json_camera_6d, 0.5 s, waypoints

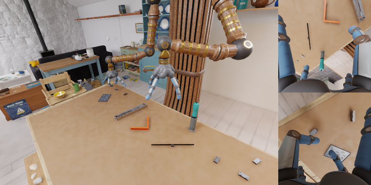R -279 -85 1513, 8 87 49, -43 47 -77, 50, tips 0 -35 166, 146 0 158, 0 34 165, -146 0 158. L 151 -10 851, 7 87 49, -70 -31 65, 195, tips 0 110 179, 146 0 158, 0 -110 179, -146 0 158. Base. Camera 737, -7 -87 -49
{"right": {"position": [-0.279, -0.085, 1.513], "rotation": [0.898, 0.150, -0.413, -0.433, 0.470, -0.770], "gripper": 0.050, "thumb": [0.000, -0.035, 0.166], "index": [0.146, 0.000, 0.158], "middle": [0.000, 0.034, 0.165], "ring": [-0.146, 0.000, 0.158]}, "left": {"position": [0.151, -0.010, 0.851], "rotation": [-0.712, 0.383, -0.588, -0.699, -0.307, 0.646], "gripper": 0.195, "thumb": [0.000, 0.110, 0.179], "index": [0.146, 0.000, 0.158], "middle": [0.000, -0.110, 0.179], "ring": [-0.146, 0.000, 0.158]}, "base": [0.000, 0.000, 0.000]}

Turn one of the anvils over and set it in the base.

{"right": {"position": [-0.270, -0.081, 1.555], "rotation": [0.833, 0.213, -0.510, -0.548, 0.449, -0.706], "gripper": 0.036, "thumb": [0.000, -0.027, 0.163], "index": [0.146, 0.000, 0.157], "middle": [0.000, 0.029, 0.163], "ring": [-0.146, 0.000, 0.158]}, "left": {"position": [0.151, -0.010, 0.851], "rotation": [-0.712, 0.384, -0.588, -0.699, -0.306, 0.646], "gripper": 0.195, "thumb": [0.000, 0.110, 0.179], "index": [0.145, 0.000, 0.158], "middle": [0.000, -0.110, 0.179], "ring": [-0.145, 0.000, 0.158]}, "base": [0.000, 0.000, 0.000]}
